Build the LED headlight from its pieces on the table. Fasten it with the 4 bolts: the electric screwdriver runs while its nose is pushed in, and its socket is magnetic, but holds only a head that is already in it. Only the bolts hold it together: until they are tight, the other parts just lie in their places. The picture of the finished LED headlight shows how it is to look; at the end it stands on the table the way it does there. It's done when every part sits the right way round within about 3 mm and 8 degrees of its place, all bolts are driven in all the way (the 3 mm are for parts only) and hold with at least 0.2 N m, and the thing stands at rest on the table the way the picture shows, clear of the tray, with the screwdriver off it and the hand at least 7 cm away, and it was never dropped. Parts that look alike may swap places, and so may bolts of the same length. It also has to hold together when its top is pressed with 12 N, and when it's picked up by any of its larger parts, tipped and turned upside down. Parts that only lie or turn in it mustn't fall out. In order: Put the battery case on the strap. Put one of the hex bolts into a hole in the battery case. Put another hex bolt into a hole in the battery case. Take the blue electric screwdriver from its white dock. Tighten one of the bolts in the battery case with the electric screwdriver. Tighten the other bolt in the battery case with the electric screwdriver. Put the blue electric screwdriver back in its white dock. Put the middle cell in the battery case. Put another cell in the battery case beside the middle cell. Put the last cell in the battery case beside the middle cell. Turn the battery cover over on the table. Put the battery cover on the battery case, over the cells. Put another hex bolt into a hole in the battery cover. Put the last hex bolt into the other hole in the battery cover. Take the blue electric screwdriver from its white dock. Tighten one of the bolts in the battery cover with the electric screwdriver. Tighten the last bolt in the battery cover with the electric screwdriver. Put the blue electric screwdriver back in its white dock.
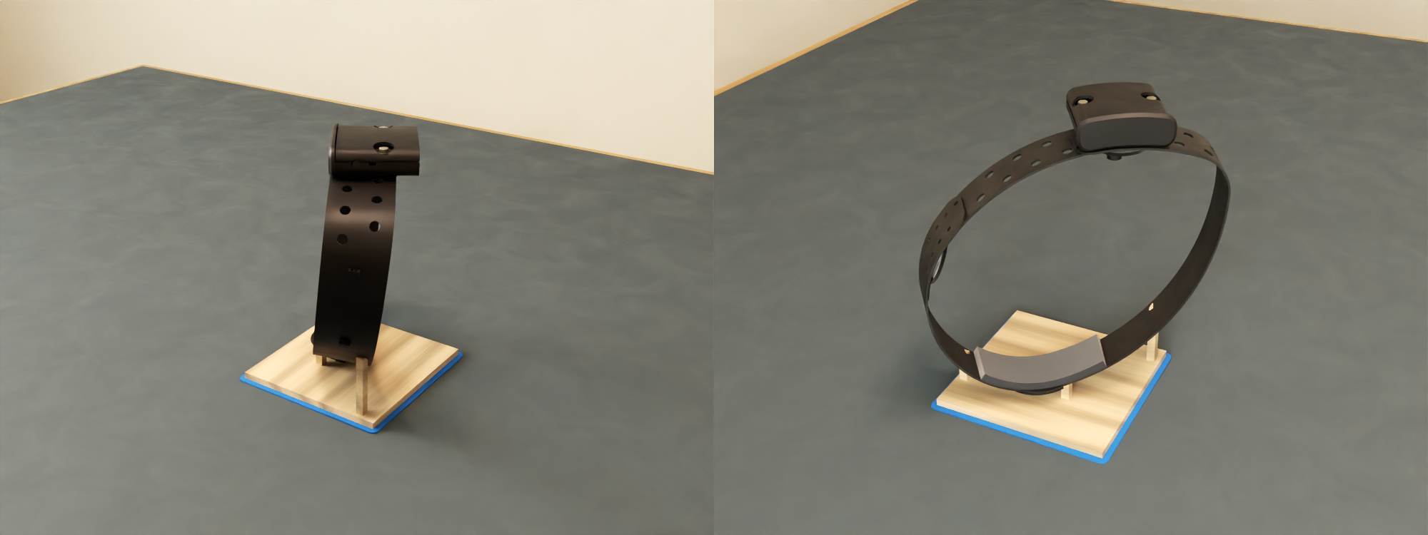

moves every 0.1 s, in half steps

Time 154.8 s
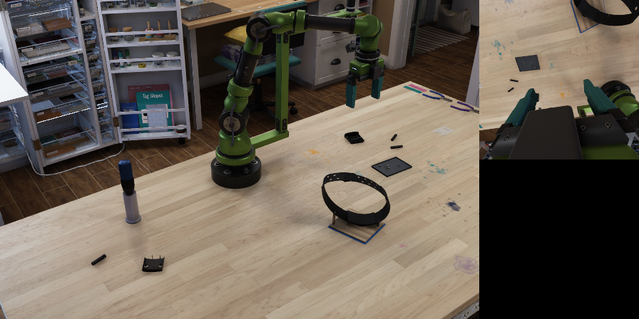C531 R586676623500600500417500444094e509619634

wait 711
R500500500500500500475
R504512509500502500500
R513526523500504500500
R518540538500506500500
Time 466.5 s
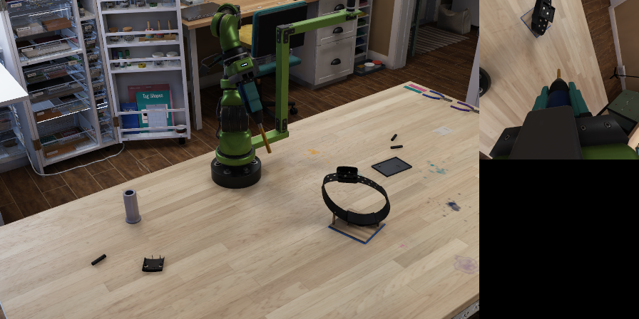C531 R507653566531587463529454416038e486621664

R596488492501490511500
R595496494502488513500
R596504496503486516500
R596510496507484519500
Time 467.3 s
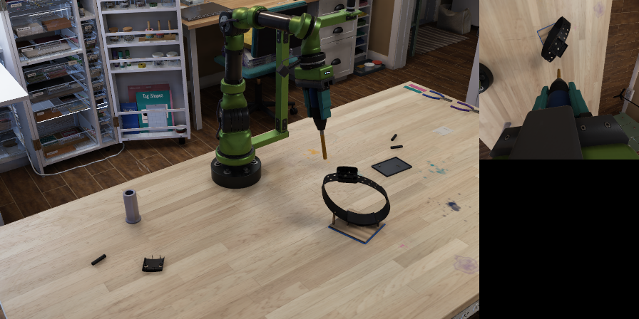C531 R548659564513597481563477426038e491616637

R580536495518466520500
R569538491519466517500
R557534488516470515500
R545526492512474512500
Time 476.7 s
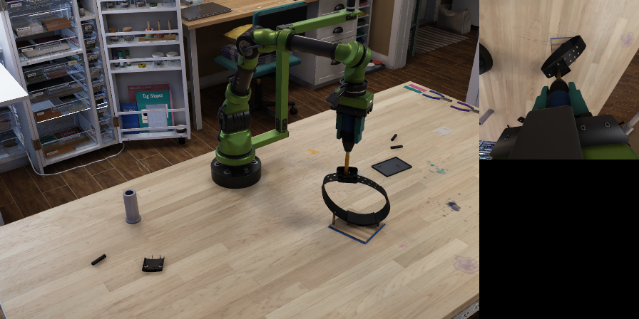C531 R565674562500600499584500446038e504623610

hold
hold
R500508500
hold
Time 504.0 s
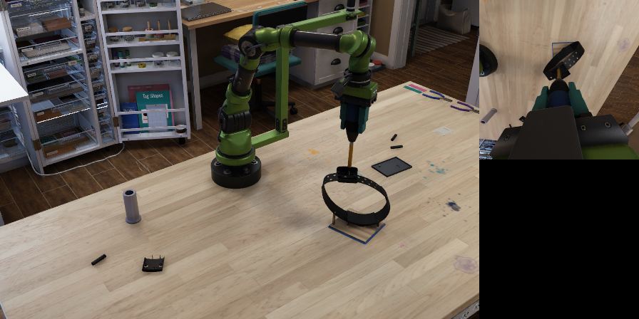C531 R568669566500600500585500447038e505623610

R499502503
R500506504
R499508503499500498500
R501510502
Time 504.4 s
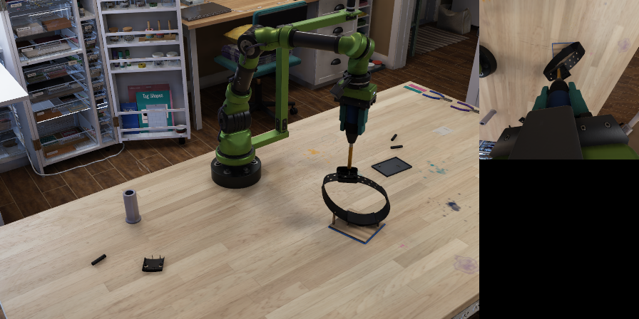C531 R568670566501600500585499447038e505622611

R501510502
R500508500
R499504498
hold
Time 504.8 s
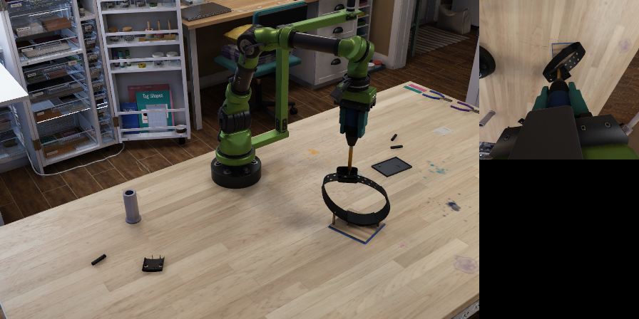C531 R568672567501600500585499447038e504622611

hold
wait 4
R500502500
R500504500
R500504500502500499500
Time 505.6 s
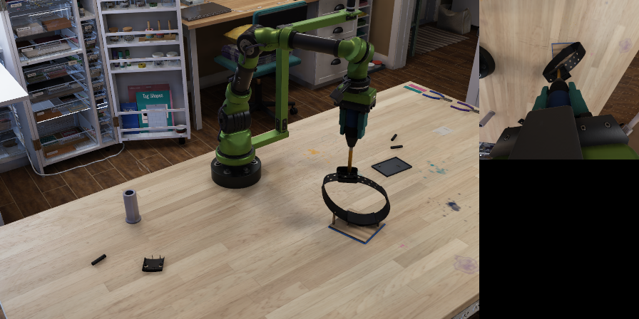C531 R568673567501600500585499447038e504622611

R500504500
R500506500
R500508500
R500510500
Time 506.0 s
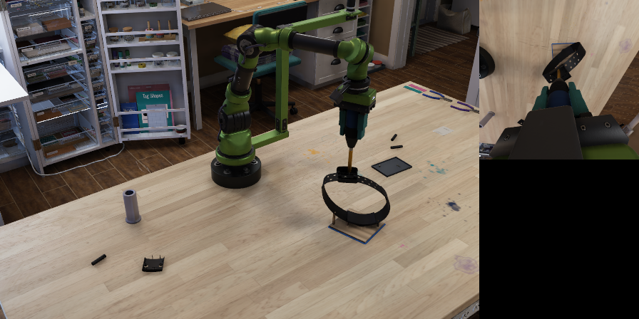C531 R568673566501600500585499447038e504622611

R500510500
hold
R498510501
hold
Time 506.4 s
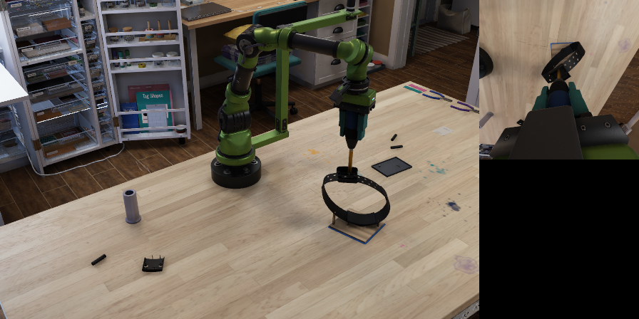C531 R568674566501600499585498447038e504622611

hold
hold
hold
hold
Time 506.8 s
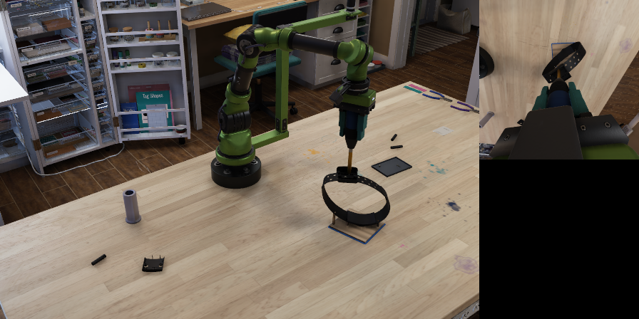C531 R568674566501600500585499447038e504622611

R501510502
hold
hold
hold
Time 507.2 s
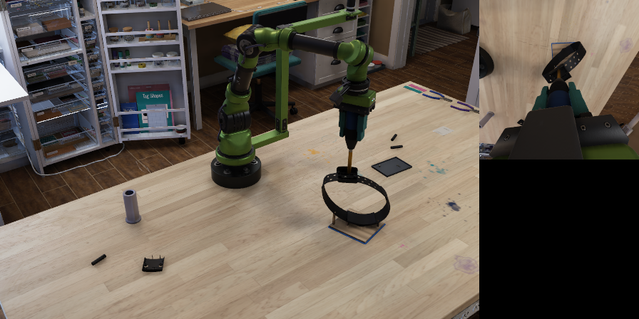C531 R568674566501600500585499447038e504622611

R501508502
hold
hold
hold
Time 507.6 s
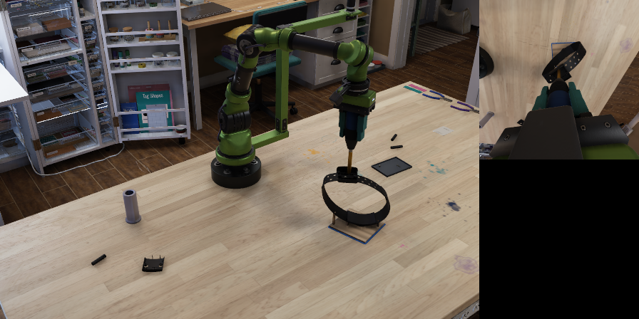C531 R568675566501600500585499447038e504622611

R501508502
hold
hold
hold
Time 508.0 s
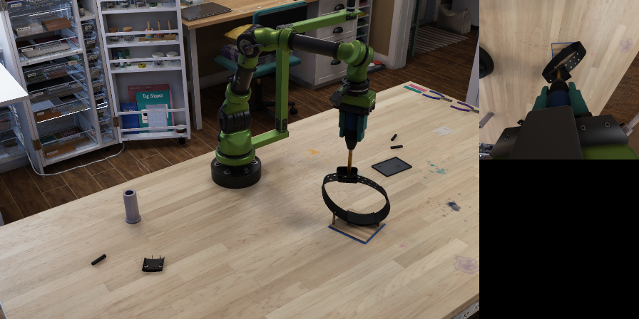C531 R568675566501600500585499447038e504622611

hold
hold
R501508502
hold
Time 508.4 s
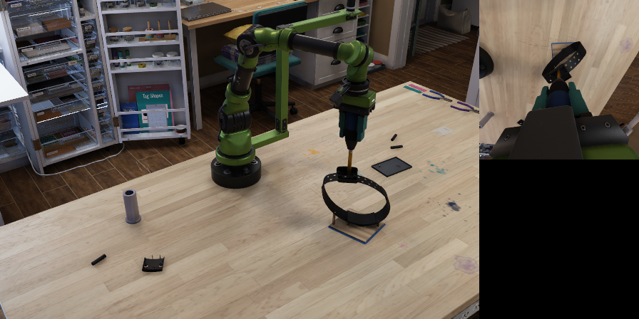C531 R568675566501600500585499447038e504622611

hold
hold
hold
hold
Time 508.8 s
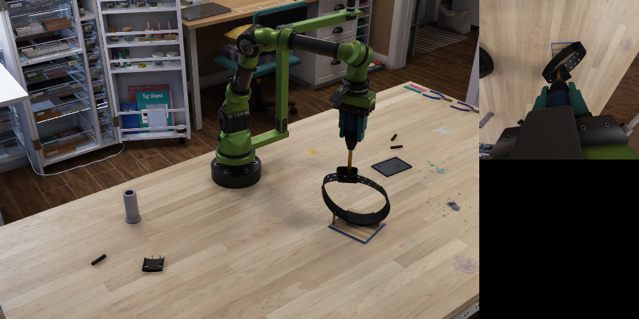C531 R568675566501600500585499447038e504622611

R501508502
hold
hold
hold
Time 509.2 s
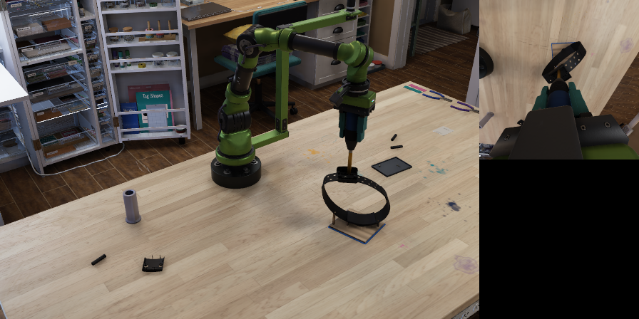C531 R568675566501600500585499447038e504622611

hold
hold
hold
hold
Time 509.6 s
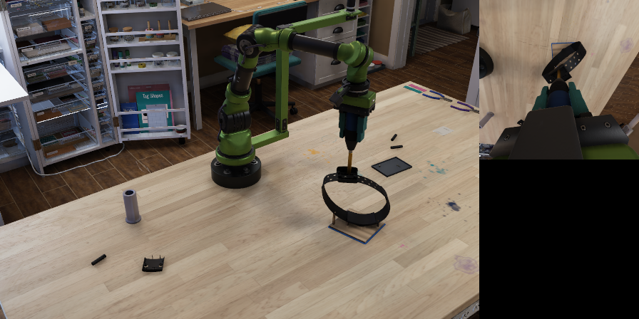C531 R568675566501600500585499447038e504622611

R501508502
hold
hold
hold
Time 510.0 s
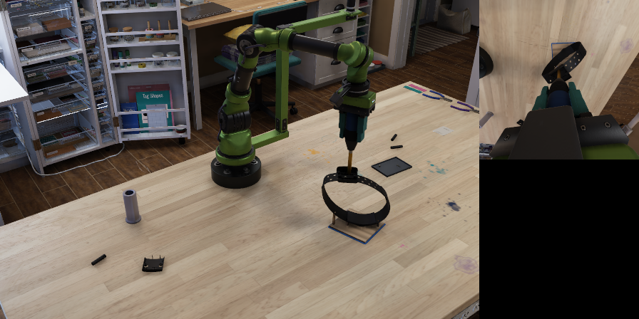C531 R568675566501600500585499447038e504622611

hold
hold
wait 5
Re516496519
hold
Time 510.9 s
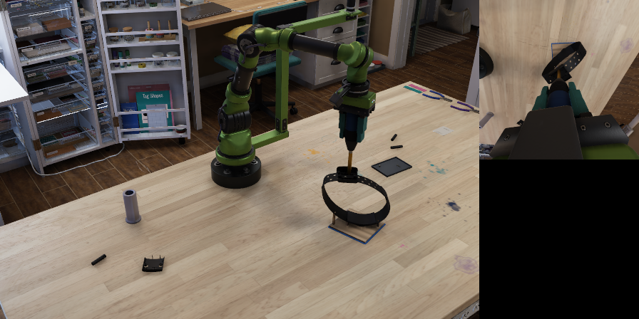C531 R568676566501600500585499447038e505622613

R501502502
R501502502
R501500502
R501500502
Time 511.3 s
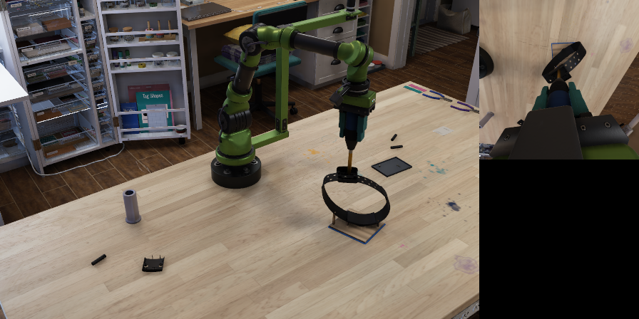C531 R568675566501600500585499447038e506622614

hold
hold
R501506502
R501508502
R501508502
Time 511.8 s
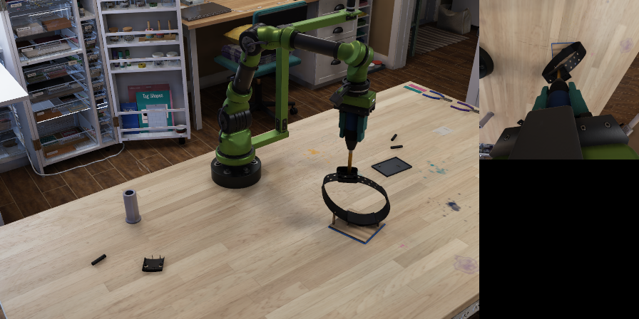C531 R568675566501600500585499447038e506622614

R501508502
hold
hold
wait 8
R500504500
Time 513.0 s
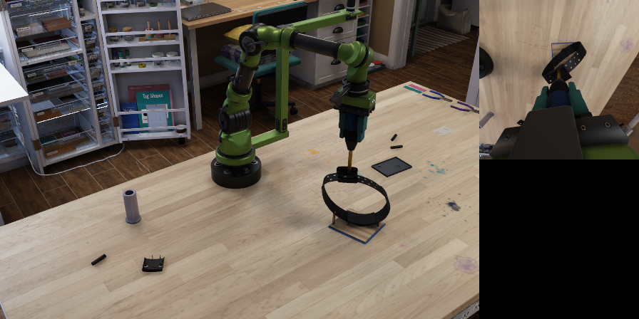C531 R568675566501600500585499447038e506622614

R500502500
R497500499
R495500498503500496500
R488500497504500489500
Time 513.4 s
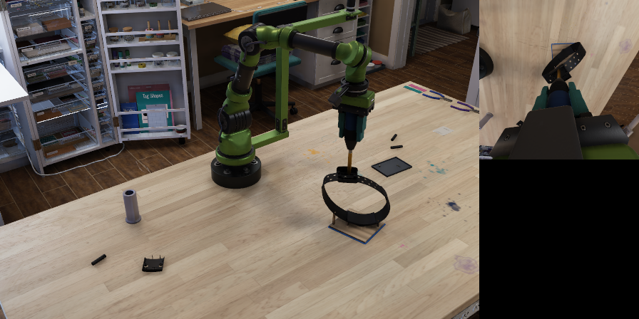C531 R567675566503600501585498447038e506622614

R482500495505500482500
R476500496507500477500
R473502495507500472500
R471506494508500470500
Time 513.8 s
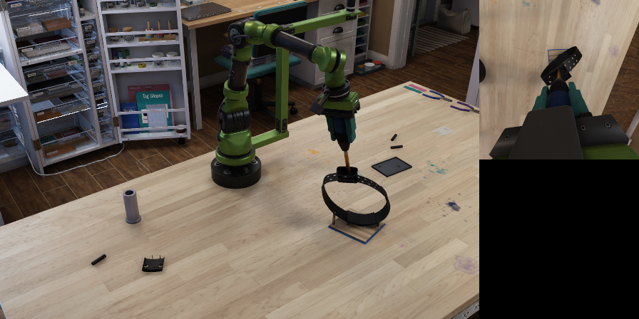C531 R562675565523597505583483446038e498619619

R471508494508500470500
R473506495507500472500
R478504495505500478500
R485500496504500485500
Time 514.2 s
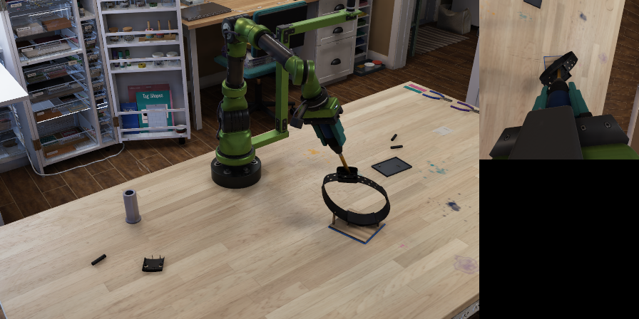C531 R556677563542590509578470445038e494617625

R490494498502500490500
R495492498
R497492499
hold
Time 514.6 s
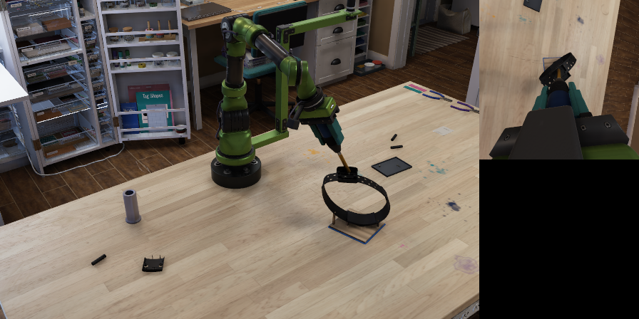C531 R555676563544589510577468445038e493617626

hold
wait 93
R500488500
R501476502501500502500
R504468503499502512500
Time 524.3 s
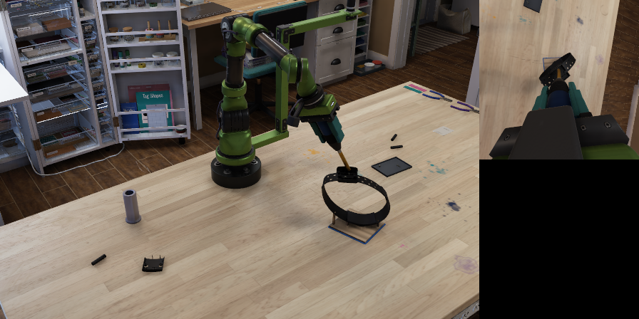C531 R555673563544589510577468445038e493617626

R507466505495504522500
R514470506492504530500
R521478503490502536500
R529488500491500537500
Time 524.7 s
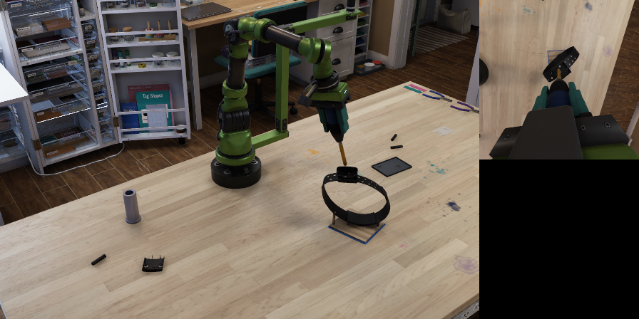C531 R558668564527596505581481444038e496618622

R531496494492498535500
R529502491495496527500
R523504489498496519500
R515504490498498510500
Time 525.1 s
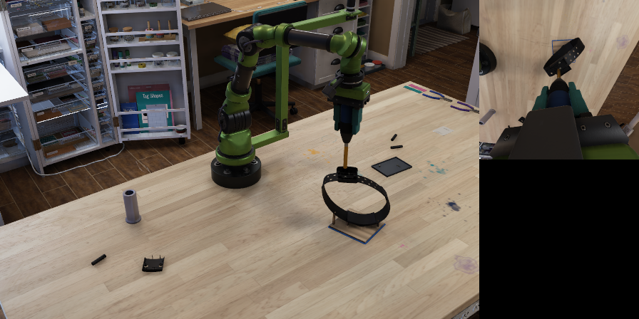C531 R564668563502600501585499447038e505622612

hold
hold
hold
hold
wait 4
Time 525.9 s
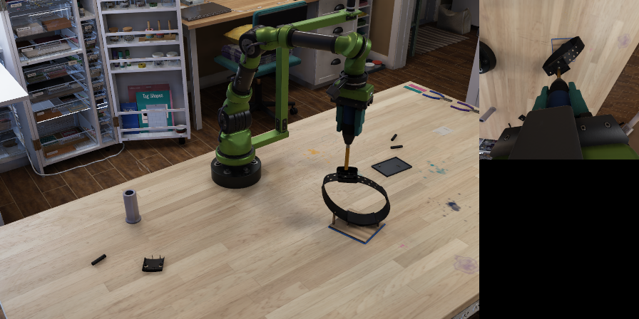C531 R565668562500600500585500447038e506623611

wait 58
R500500500
R501504497501500502500
R501508497
R500510500
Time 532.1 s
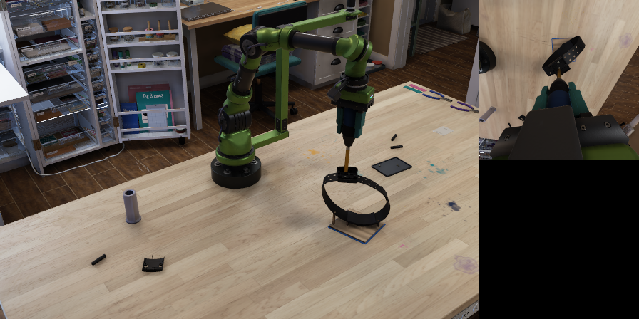C531 R565670562500600501585501447038e506623611

R500510500
R500508500
R500508500
hold
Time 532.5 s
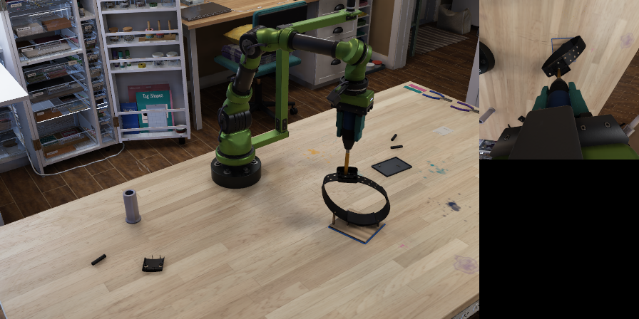C531 R565672562500600501585501447038e506623611

hold
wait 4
R498502501
R498506501499500498500
R498506501
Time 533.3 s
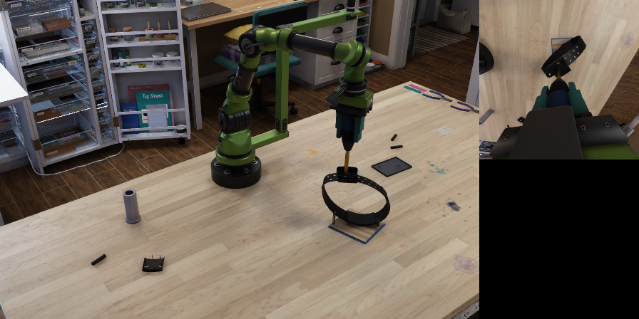C531 R565673562500600500585500447038e506622612

R500506500
R500504500
R500504500
R500504500
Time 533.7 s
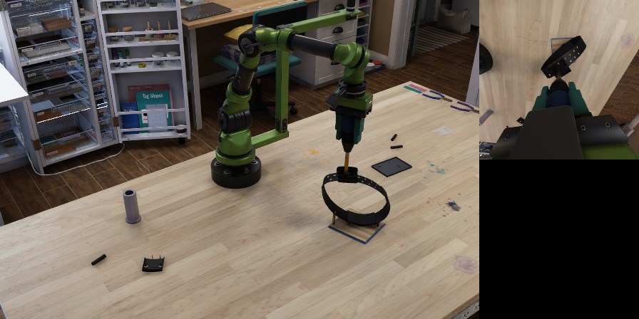C531 R565674562501600500585500447038e505622612

R500506500
R500508500
hold
R500508500
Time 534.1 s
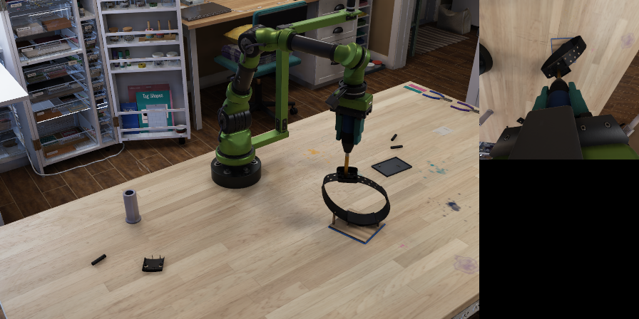C531 R565675562500600500585500447038e505622612

hold
R500506500
hold
R499508498
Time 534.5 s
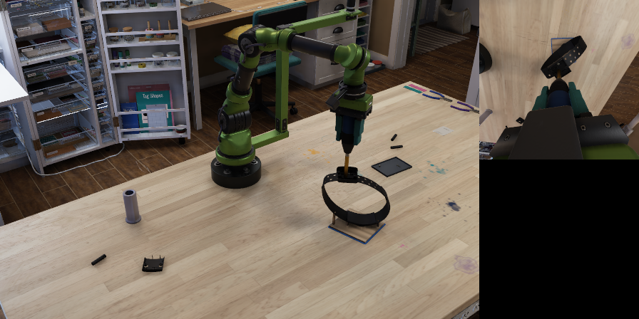C531 R565675562500600500585500447038e505622612

hold
hold
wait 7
Re503498510
hold
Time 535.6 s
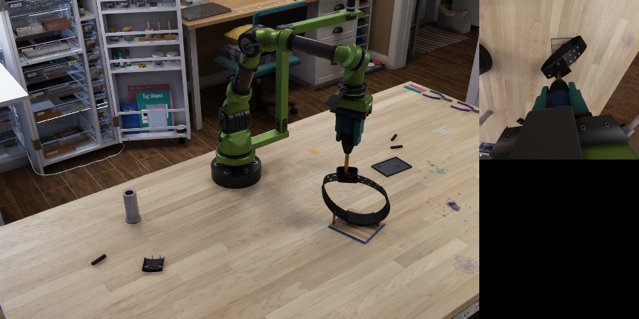C531 R565675562501600500585500447038e506622612

R500506500
R500504500
R499500498
R496500497503500496500
